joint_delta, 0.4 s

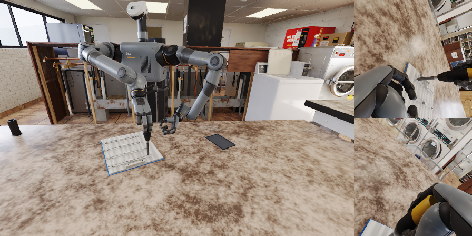R joints 92 11 -89 64 -112 46 -129, 545 233 922, 1 3 -100, 83 56 3, 27, tips 17 27 123, 26 71 125, 6 69 124, -14 42 56. L joints 45 84 -121 113 -80 -62 -84, 391 237 852, 65 -76 4, -63 -50 59, 1, tips 17 -34 108, 25 -59 109, 6 -44 75, -13 -40 66. Torso joints 667. Base. Camera 1150 526 1245, -90 -23 -38, -26 97 2

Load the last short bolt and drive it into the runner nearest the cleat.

R497496498494497496500485t504533487i500482495m499484493r500500500 Lt500500500i500500500m500500500r500500500
